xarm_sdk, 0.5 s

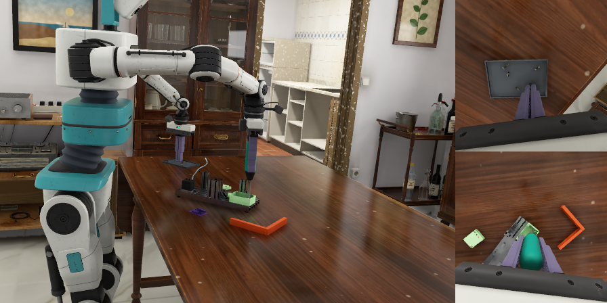R 538 -18 913, 2 0 -100, 0 -100 0, 37. L 293 623 775, 0 1 -100, -84 54 1, 2. Base. Camera 319 -1539 1292, 9 97 -21, 99 -8 7
right.set_servo_cartesian([537.6, -18.0, 913.0, 179.9, -1.0, 0.2])
right.set_gripper_position(244)
left.set_servo_cartesian([293.4, 622.6, 775.3, 179.6, 0.2, -122.5])
left.set_gripper_position(11)
base.move(0.0, 0.0, 0.0)

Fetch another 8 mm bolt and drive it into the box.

right.set_servo_cartesian([537.7, -17.9, 909.1, 180.2, -0.7, 0.2])
right.set_gripper_position(3)
left.set_servo_cartesian([311.3, 571.5, 790.9, 180.3, -4.6, -120.5])
left.set_gripper_position(2)
base.move(-0.1, 0.1, 0.0)
